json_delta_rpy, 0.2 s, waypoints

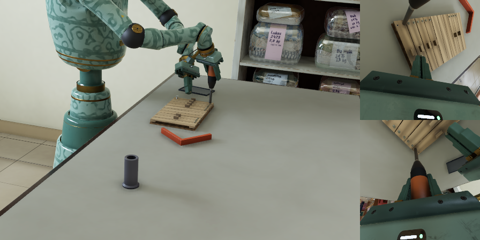R 552 24 142, 23 40 -89, -87 49 0, 37. L 445 31 59, 26 -58 -78, -56 -74 37, 2. Base. Camera 902 -1881 643, -23 91 -34, 96 27 6

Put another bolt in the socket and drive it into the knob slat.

{"right": {"position": {"x": -1.0, "y": 0.0, "z": -5.5}, "rotation": {"roll": 0.2, "pitch": 0.0, "yaw": 0.0}, "grip": 0.00}, "left": {"position": {"x": 1.1, "y": -5.8, "z": -16.9}, "rotation": {"roll": -0.9, "pitch": -0.7, "yaw": 0.2}, "grip": 0.04}}
